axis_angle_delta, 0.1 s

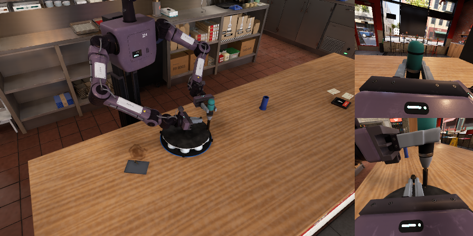R 600 27 108, 40 89 -23, 91 -41 -1, 5. L 656 46 204, 90 -44 5, -44 -90 2, 36. Base. Camera 1197 -748 928, -55 54 -64, 70 71 0

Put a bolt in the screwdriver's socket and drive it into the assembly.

right position: 0.0 0.0 0.0; gripper: 0.0
left position: 0.0 -0.1 -0.3; rotation: 0.14 0.88 -0.45 0.3; gripper: 0.1
